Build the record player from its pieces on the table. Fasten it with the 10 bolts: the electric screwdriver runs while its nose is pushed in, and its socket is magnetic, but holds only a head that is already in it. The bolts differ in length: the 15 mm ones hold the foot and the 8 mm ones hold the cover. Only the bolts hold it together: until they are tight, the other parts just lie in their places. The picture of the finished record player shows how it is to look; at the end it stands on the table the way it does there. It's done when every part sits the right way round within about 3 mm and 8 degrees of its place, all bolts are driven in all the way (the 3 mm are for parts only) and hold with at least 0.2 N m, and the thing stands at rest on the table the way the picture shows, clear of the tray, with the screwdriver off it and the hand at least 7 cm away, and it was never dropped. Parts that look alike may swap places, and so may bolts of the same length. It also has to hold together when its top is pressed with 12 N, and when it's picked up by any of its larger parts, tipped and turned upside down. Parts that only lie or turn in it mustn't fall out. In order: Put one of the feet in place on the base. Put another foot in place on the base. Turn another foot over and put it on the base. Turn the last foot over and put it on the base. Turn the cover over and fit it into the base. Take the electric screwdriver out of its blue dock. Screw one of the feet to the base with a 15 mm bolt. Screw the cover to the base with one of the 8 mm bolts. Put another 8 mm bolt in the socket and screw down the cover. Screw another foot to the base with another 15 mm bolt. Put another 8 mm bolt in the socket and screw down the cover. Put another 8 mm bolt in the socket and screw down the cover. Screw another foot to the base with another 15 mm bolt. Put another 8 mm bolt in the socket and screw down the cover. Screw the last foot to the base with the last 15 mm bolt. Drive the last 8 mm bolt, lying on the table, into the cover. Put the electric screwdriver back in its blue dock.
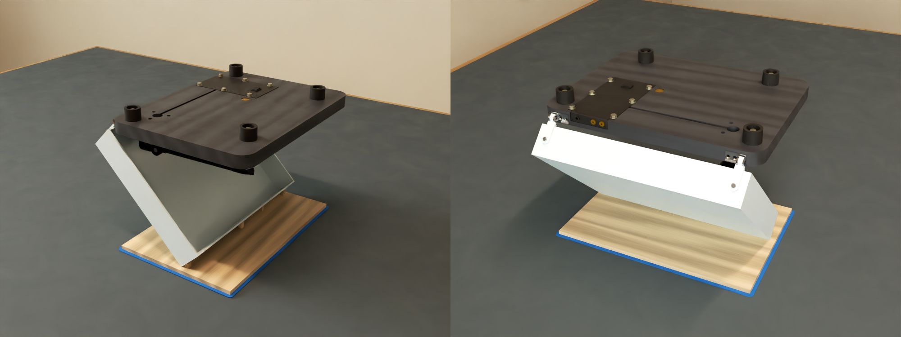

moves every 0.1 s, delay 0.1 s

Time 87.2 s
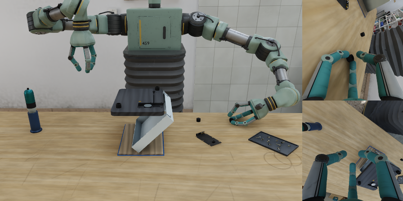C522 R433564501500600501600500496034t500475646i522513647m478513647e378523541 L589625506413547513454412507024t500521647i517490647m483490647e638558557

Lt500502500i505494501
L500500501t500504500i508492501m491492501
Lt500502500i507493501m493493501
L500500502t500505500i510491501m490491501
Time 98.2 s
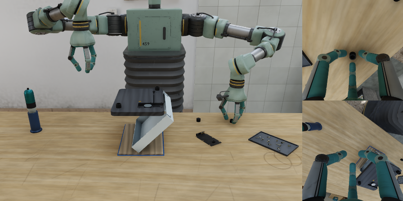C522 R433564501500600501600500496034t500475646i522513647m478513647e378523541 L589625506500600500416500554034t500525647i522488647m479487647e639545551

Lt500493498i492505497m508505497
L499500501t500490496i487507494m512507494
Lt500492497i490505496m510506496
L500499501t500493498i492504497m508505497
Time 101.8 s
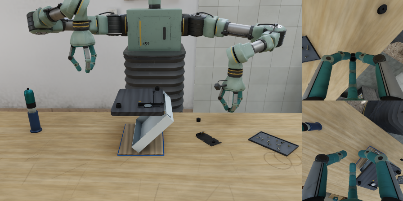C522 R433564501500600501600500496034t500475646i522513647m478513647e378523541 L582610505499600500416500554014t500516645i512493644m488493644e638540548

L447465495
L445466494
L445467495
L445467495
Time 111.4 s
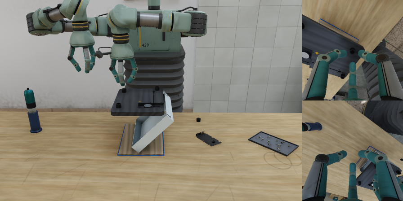C522 R434565501501600501600499496034t500475646i522513647m478513647e379524541 L473575492501600502416500554033t500525647i521487646m479488647e542522503

B500541500
B500553500
B500556501
B500552501
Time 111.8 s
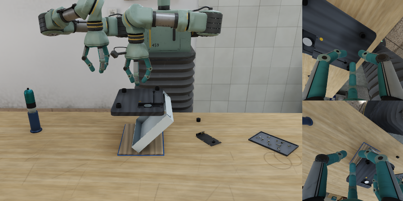C522 R455564500500600501600500496034t500475646i522513647m478513647e399523539 L494575491500600502416499554033t500525647i521487646m479488647e562522502

B500540500
L492500502 B500523500
hold
hold
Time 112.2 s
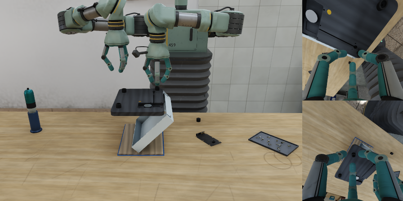C522 R466564500500600501600500496034t500475646i522513647m478513647e409524540 L505575491500600502416499554033t500525647i521487646m479488647e572522503

hold
hold
hold
hold
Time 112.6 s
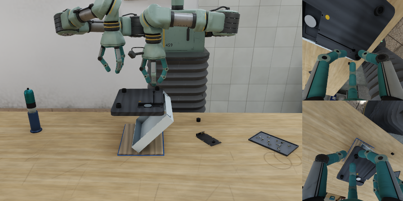C522 R464565500500600501600500496034t500475646i522513647m478513647e409524540 L503575491501600502416500554033t500525647i521487646m479488647e572522502

hold
hold
hold
hold
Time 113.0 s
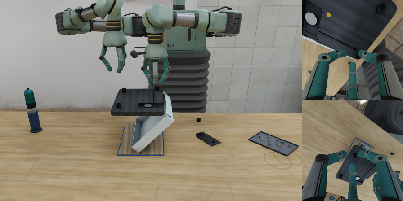C522 R464565500500600501600500496034t500475646i522513647m478513647e409524540 L503575491501600502416500554033t500525647i521487646m479488647e572522502

hold
hold
hold
hold
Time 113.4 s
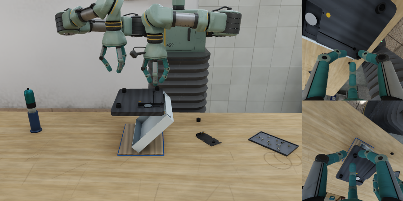C522 R465565500500600501600500497034t500475646i522513647m478513647e409524540 L504575491501600502416500554033t500525647i521487646m479488647e572522502

hold
hold
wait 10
L505499503
L513499506500501500500
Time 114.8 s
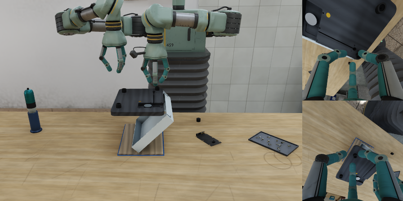C522 R464565500500600501600500496034t500475646i522513647m478513647e409524540 L504575491501600502416500554033t500525647i521487646m479488647e572522502

L524500510500503500500
L537503515500504500500
L547507519500506500500
L553514521500506500500
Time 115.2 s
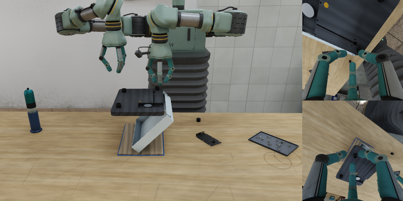C522 R464565500500600501600500496034t500475646i522513647m478513647e409524540 L512576494501600501417500556033t500525647i521487646m479488647e584523501

L554521522500507500500e553520498
L552528521500507500500
L548533519500507501500
L544540517500507500500
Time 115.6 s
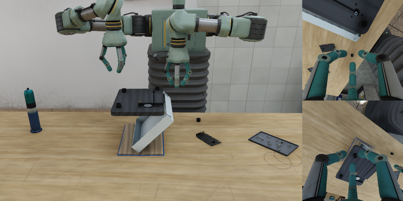C522 R465564500500600501600500497034t500475646i522513647m478513647e409523540 L530583501500600500422500563033t500525647i521487646m479488647e602530501

L541544516500507500500
L539547515500507500500
L535546514500507500500e534533511
L530544512500506500500
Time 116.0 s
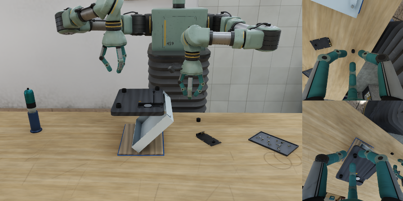C522 R464565500500600501600500497034t500475646i522513647m478513647e409523540 L544599506500600500428500569033t500525647i521487646m479488647e615541504

L523539509500505500500
L517535507
L511531505
L507527504500501500500
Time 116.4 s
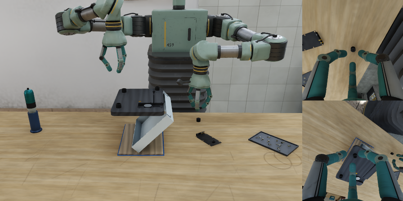C522 R465564500500600501600500496034t500475646i522513647m478513647e409524540 L552613509500600500432500573033t500525647i521487646m479488647e622549507

L503520502
hold
hold
hold
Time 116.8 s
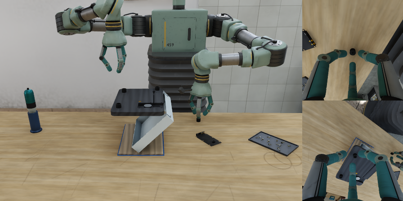C522 R465565500500600501600500496034t500475646i522513647m478513647e409524540 L553620509500600500432500574033t500525647i521487646m479488647e622553508

hold
hold
L501499501
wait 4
L500502501
L499507501
L499511501
L500512501
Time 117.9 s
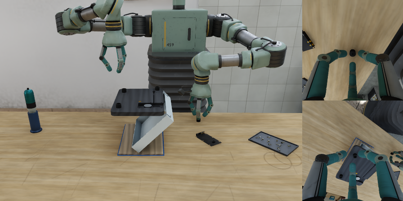C522 R465565500500600501600500496034t500475646i522513647m478513647e409524540 L552622509500600500432500574033t500525647i521487646m479488647e622554508

L500511501
L500510501t500499500m501500500
L500507501t500498499i499501499m502501499
Lt500494498i494504498m507504497
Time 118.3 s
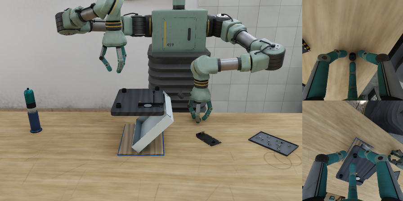C522 R465565500500600501600500496034t500475646i522513647m478513647e409524540 L552626510500600500432500574032t500524647i521488646m479488646e621556509

Lt500491497i490506496m511506496
Lt500490496i488507495m513508494
Lt500492497i490506496m510506496
Lt500494498
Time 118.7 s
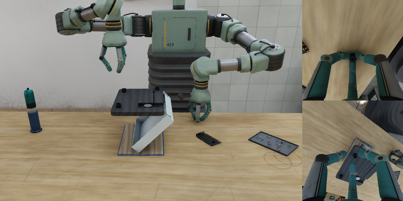C522 R464565500500600501600500496034t500475646i522513647m478513647e409524540 L552626509500600500432500574014t500516644i513493643m488493643e621557509

Li493504497m507504497
hold
hold
hold
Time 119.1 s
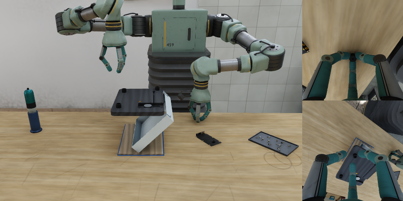C522 R465565500500600501600500496034t500475646i522513647m478513647e409524540 L552626510500600500432500574014t500516644i513493644m488493644e621557509

L501498501
L501496501
L501491501
L501485500
L500481500
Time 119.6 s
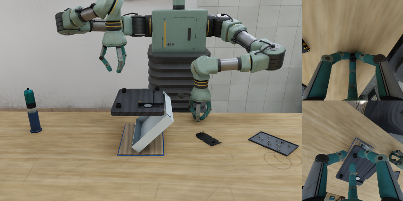C522 R465565500500600501600500496034t500475646i522513647m478513647e409524540 L552624510500600500432500574014t500516644i513493644m488493644e622555509

L500481501
L500485502
hold
L501496501
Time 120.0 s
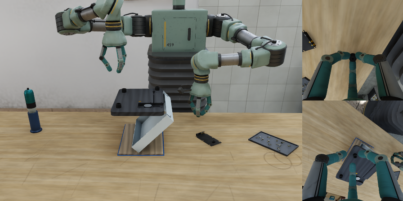C522 R464565500500600501600500496034t500475646i522513647m478513647e409524540 L552619510500600500432500574014t500516644i513493644m488493644e622552508

hold
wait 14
Lm507503497
hold
Lt500494497
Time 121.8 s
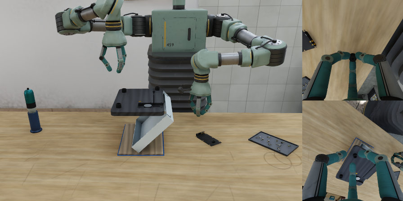C522 R465565500500600501600500496034t500475646i522513647m478513647e409524540 L552619510500600500432500574014t500516644i513493644m488493644e622552508

Lm507504496
hold
hold
hold
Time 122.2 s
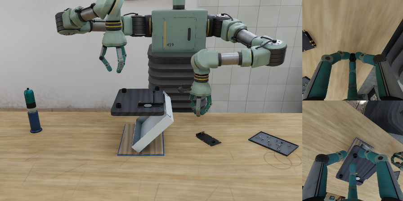C522 R465565500500600501600500496034t500475646i522513647m478513647e409524540 L552619510500600500432500574014t500516644i513492644m488493644e622552508

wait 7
R501499501500500499500 L501497501
R506498502500500494500 L500490501
R511498503499500489500 L498482501500500501500
R516498503499500484500 L497476500501498504500e506495501
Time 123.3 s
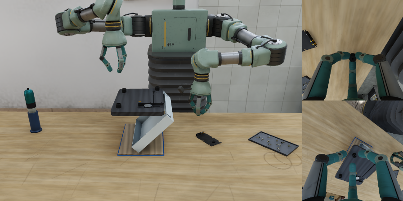C522 R466564500506600501600494496034t500475646i522513647m478513647e409525541 L552617510500600500432500574014t500516644i513492644m488493644e622550507

R517498503499500482500 L496475499504496509500
R519497503499500481500 L497477499506494514500
R519497503499500481500 L497478498508493517500
R520497503499500480500 L496478498509492519500
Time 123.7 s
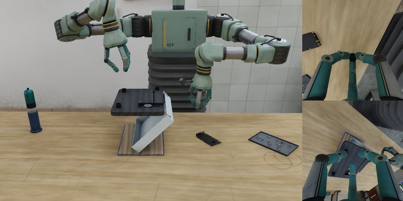C522 R473564501527596500596473497034t500475646i522513647m478513647e406533543 L550609509486599506429486569014t500516644i513492644m488493644e628551510

R519498503499500480500 L495477498509492519500
R519498503499501480500 L494476498509492520500
R519498504499501481500 L493475498509492520500
R519497504499500481500 L493475497509492520500
